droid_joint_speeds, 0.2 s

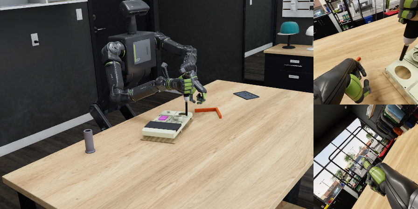R joints 34 25 -20 89 -17 -25 135, 699 -241 238, 80 59 7, 59 -80 9, 0, tips 66 95 80, 22 34 71, 5 29 65, -11 28 64, -28 40 72. L joints 78 -4 -86 56 50 -60 84, 612 -139 64, -3 -36 -93, -99 -14 8, 2, tips 18 -35 106, 18 -59 108, 7 -44 74, -10 -40 66, -21 -39 59. Torso joints 335. Base. Camera 1712 -1724 731, -62 71 -32, 76 64 -6

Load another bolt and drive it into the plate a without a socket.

[0.00, 0.00, 0.00, 0.00, 0.00, 0.00, 0.00, 1.00, 0.000, 0.000, 0.000, 0.000, 0.000, 0.000, 0.000, 0.000, 0.000, 0.000, 0.000, 0.000, 0.000, 0.000, 0.000, 0.00, 0.00, 0.00, 0.00, 0.00, 0.00, 0.00, 0.98, 0.000, 0.000, 0.000, 0.000, 0.000, 0.000, 0.000, 0.000, 0.000, 0.000, 0.000, 0.000, 0.000, 0.000, 0.000, 0.000, 0.000, 0.000, 0.00]
